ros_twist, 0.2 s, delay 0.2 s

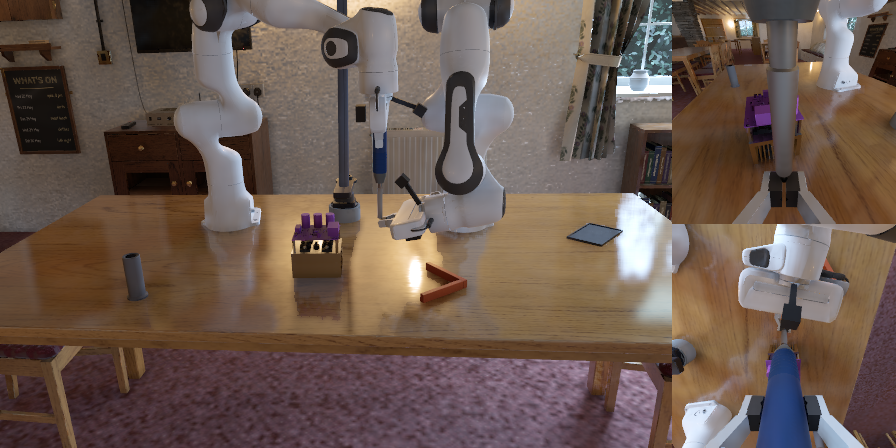R 396 128 330, -1 1 -100, 100 0 -1, 32. L 397 138 129, -17 -96 -22, -98 17 0, 3. Camera 1678 177 585, -93 -12 -34, -11 99 -4

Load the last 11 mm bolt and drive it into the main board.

right_twist: {linear: {x: 0.000, y: 0.000, z: 0.000}, angular: {x: 0.00, y: 0.00, z: 0.00}}
right_gripper: {position: 0.000}
left_twist: {linear: {x: 0.000, y: 0.000, z: 0.000}, angular: {x: 0.00, y: 0.00, z: 0.00}}
left_gripper: {position: 0.013}
